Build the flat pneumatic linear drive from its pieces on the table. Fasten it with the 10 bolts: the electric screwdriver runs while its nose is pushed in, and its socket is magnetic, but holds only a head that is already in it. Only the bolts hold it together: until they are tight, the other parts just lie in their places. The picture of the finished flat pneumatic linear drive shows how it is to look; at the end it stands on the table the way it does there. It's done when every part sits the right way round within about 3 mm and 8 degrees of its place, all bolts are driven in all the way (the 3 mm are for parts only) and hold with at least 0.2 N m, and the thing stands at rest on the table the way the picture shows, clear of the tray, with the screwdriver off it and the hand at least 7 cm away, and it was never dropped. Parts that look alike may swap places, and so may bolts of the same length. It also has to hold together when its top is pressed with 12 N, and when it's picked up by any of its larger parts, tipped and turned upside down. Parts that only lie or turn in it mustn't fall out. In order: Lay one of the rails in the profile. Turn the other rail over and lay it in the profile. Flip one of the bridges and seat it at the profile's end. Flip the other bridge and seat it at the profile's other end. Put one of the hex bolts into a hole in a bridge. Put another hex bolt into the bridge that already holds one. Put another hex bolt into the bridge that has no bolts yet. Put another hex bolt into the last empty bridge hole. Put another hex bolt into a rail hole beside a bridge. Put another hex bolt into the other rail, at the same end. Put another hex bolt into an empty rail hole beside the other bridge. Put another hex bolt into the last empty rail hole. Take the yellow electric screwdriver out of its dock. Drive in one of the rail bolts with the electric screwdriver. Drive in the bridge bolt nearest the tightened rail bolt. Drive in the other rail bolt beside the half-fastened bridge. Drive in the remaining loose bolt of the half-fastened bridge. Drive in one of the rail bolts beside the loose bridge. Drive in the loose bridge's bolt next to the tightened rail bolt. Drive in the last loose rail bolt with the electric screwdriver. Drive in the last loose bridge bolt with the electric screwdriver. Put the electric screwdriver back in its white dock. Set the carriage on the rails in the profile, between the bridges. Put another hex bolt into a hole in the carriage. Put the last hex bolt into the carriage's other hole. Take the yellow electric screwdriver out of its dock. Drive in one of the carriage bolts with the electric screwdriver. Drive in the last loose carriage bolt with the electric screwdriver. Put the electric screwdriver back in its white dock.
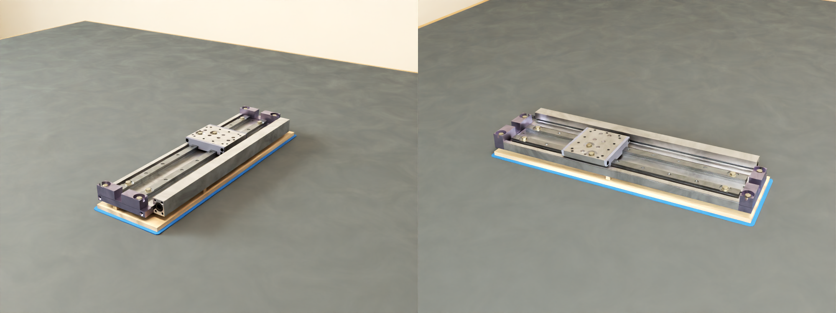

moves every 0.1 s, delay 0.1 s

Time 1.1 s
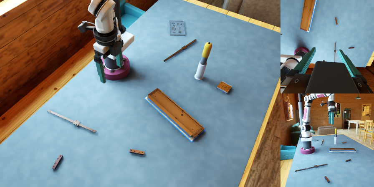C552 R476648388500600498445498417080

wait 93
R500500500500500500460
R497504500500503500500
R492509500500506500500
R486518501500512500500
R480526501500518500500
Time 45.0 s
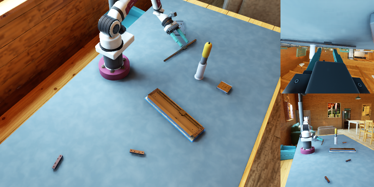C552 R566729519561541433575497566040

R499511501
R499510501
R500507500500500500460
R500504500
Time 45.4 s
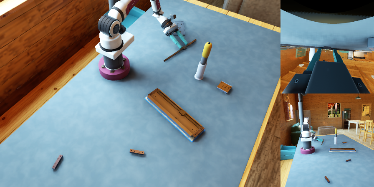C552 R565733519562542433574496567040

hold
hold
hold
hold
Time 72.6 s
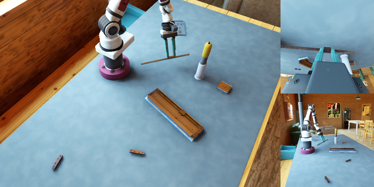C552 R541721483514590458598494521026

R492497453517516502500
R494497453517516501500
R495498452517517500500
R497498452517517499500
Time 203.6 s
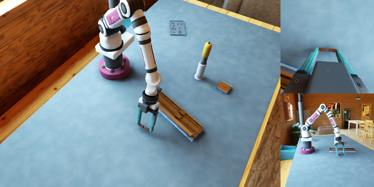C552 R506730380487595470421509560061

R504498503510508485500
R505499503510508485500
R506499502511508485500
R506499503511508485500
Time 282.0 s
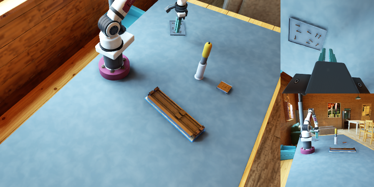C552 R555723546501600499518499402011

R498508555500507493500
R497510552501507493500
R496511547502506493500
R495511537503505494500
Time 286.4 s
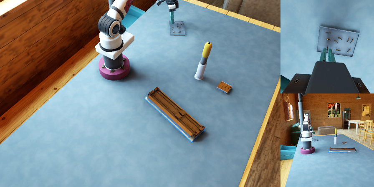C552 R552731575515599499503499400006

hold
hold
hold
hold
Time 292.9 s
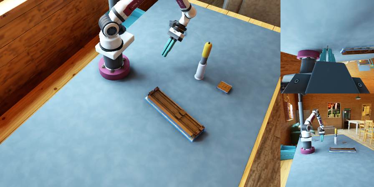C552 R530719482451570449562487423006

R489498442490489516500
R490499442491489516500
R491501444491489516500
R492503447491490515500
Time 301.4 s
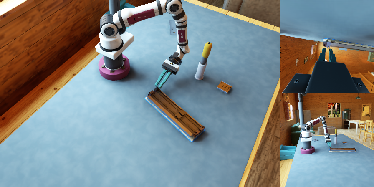C552 R521725435447530421584504445010

R502489508500503499500
R503487517500507499500
R506486529500512497500
R508487540500516496506
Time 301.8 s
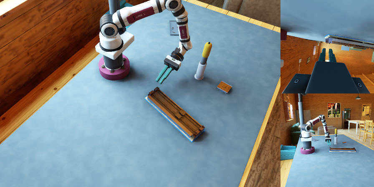C552 R523720441442531425580503440010

R510490549500519495500
R513494555500522495500
R514496557500523495497
R513498557501524495500
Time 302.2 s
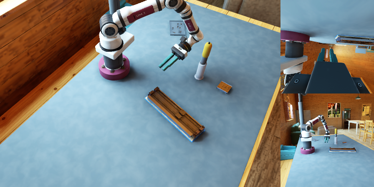C552 R528717462426536443560497420016

R513500558501524494500
R515501560500524494500
R516502561500524494500
R516503561501524494500
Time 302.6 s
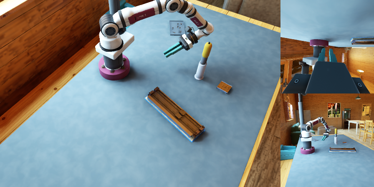C552 R534716486415543469531494405013

R516504559501524494500
R515505558501524494500
R516507557501524494500
R517508558500524494500
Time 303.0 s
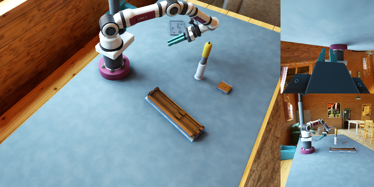C552 R540718511414550498499493400013

R519509559500524494500
R521510559501524494500
R521512557501524493500
R521513553501523493500
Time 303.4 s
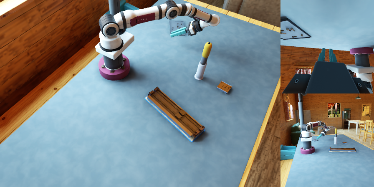C552 R547722535421557524467494406013

R519514545501520494500
R515514535501516496500
R510513523501511497500
R506511512501507498500
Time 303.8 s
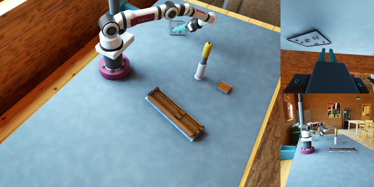C552 R554727552433561542445497416013

R503506506
R502502502
R501501500
hold
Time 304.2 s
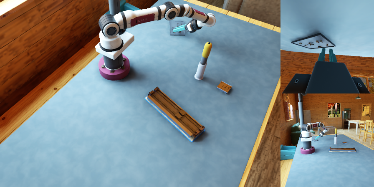C552 R555729554435562545442498419013

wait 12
R500500500500500500497
R499502501
R499504503
R499505503500501500500
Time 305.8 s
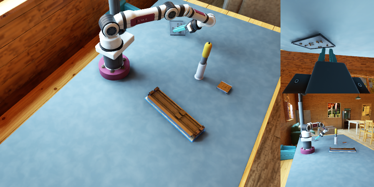C552 R554730554436562545442498419010

R499504501
R500504500
R500505500
R500505500
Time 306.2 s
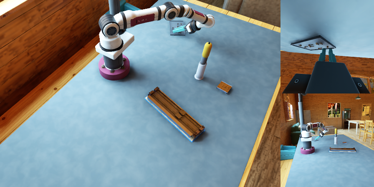C552 R554731555436562545441498419010

R500504500
R500503500
R500502500500500499490
hold
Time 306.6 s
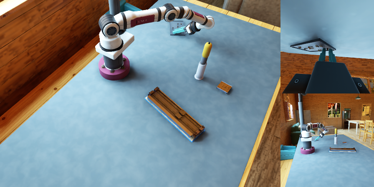C552 R554733555436562545441498419010

R500501500
R500501500
hold
R500498500
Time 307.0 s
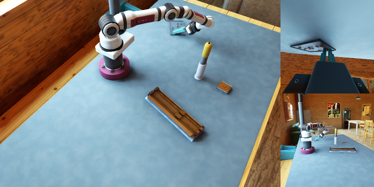C552 R554733555436562545441499419006

R500496500
R501492499
R501490497
R503491495
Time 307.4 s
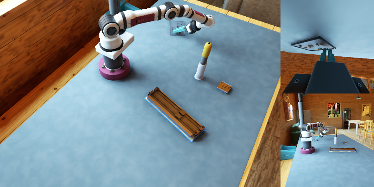C552 R554731554437563545441499419006

R504493494
R503496495
hold
hold
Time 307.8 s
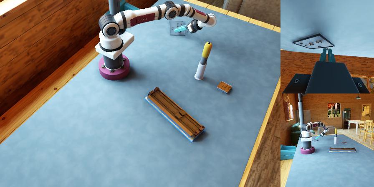C552 R556729552437563545441499419006

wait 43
R499499498
R498497493499500500500
R495494486497501499500
R492490476496502498500
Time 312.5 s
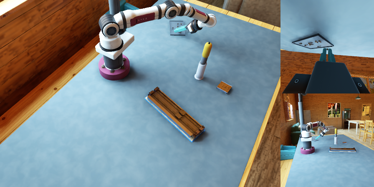C552 R555728551437563545441499419006

R489486466494502497500
R486482458492502496500
R484481453491503496500
R484481451490503495500
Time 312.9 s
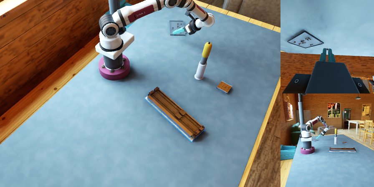C552 R551723538442569544437496423006

R485482450489503495500
R487483448489503495500
R489484447488504495500
R490485446487505494500
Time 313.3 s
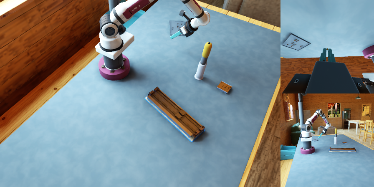C552 R545715518452579537431492428006

R491486446487505494500
R492487444486505493500
R494489443486506493500
R497490442485506492500
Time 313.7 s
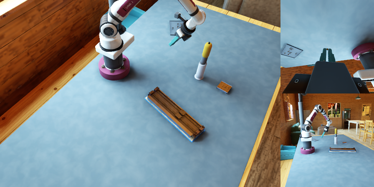C552 R542710495463589527424488436006

R500491441484506492500
R503493440484506492500
R506496441484507492500
R509497442484507492500
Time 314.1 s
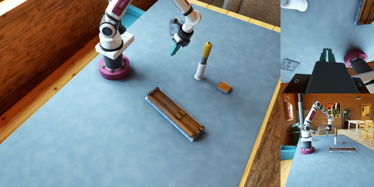C552 R542706471476597511417486446006

R511499442484507491500
R513502442485507491500
R515505442485506492500
R517507444485506492500
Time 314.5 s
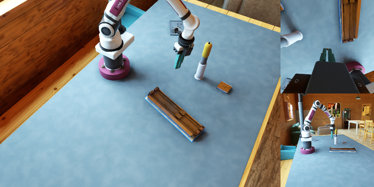C552 R546706447489599494410487458006

R519508445486506492500
R520509445487506492500
R521509446487505492500
R522511446488505492500
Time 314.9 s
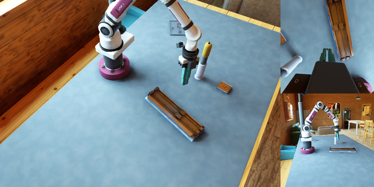C552 R553710424497597477406490469006

R522512446488505493500
R521513447489504493500
R521514448490504493500
R521515451491504494500
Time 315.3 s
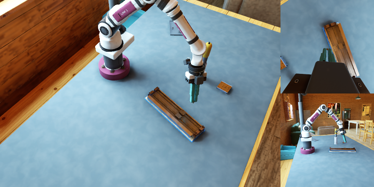C552 R562715402504593462403494477006

R519516456492503495500
R515516466493502496500
R510514476495501497500
R506511486
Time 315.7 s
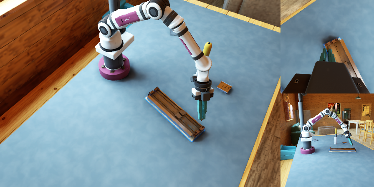C552 R569722385507588453402499482006

R503508494498500499500
hold
hold
hold
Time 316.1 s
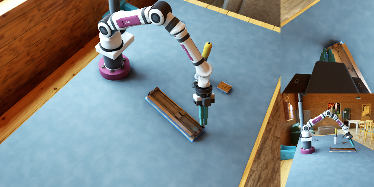C552 R571725381509586451402500482006

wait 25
R500503500
R500505499500501500500
R500505499
R500503500
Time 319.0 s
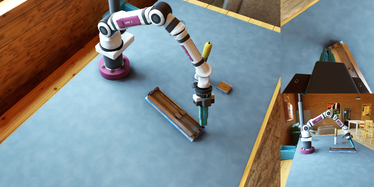C552 R571726381508587451402500483006

R500503500
R500503500
R500502500
hold
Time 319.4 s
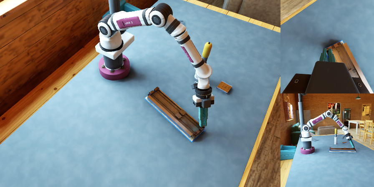C552 R571728381508587451401500483006

hold
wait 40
R500500500500500500514
R500500500500500500504
hold
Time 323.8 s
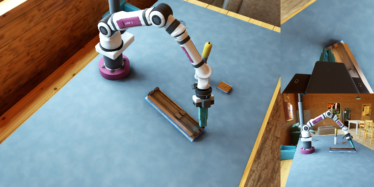C552 R571728381508586451401500483013

hold
hold
hold
R500498500
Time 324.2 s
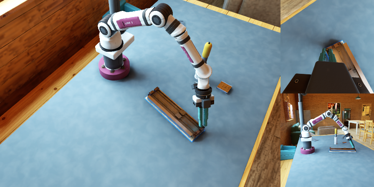C552 R571728381508586451401500483010

R500495501
R498491506
R495488514501500500500
R492487524502501500506
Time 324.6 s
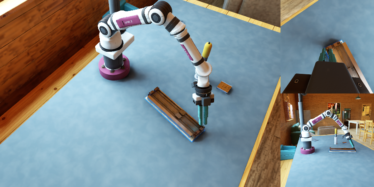C552 R571725383509586451401500483010

R489489535
R486492545502502501500
R484494553503502501497
R484496556504503501500
